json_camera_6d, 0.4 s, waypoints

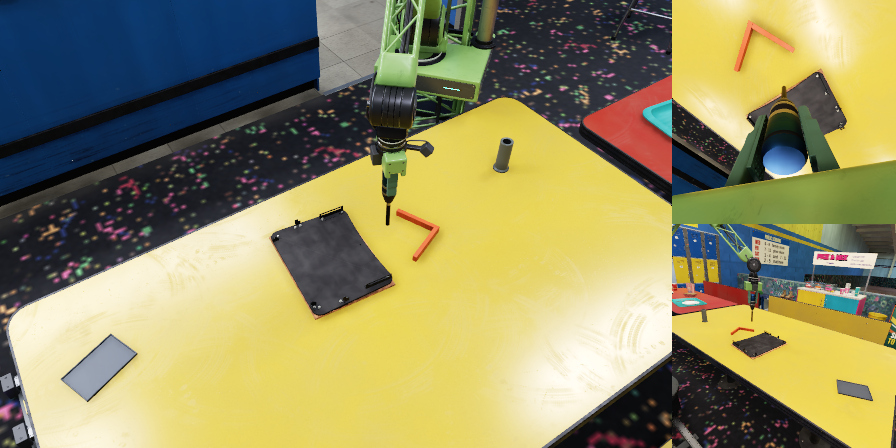R 128 -87 1388, 4 65 76, 14 74 -65, 36. Base. Camera 1971, -3 -68 -73
{"arm": {"position": [0.128, -0.087, 1.388], "rotation": [0.989, -0.132, 0.067, 0.143, 0.745, -0.652], "gripper": 0.036}, "base": [0.000, 0.000, 0.000]}

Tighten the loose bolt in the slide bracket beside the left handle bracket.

{"arm": {"position": [0.089, 0.006, 1.357], "rotation": [0.925, -0.299, 0.233, 0.378, 0.679, -0.630], "gripper": 0.026}, "base": [0.000, 0.000, 0.000]}
